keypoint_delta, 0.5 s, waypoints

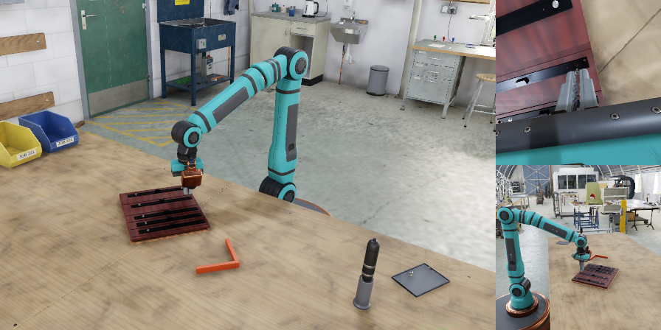R -188 798 1443, 1 100 -1, 95 0 31, 6. Base. Camera 858, 2 43 90, 100 -5 0

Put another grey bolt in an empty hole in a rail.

R497511500494500500503500503 B500500500
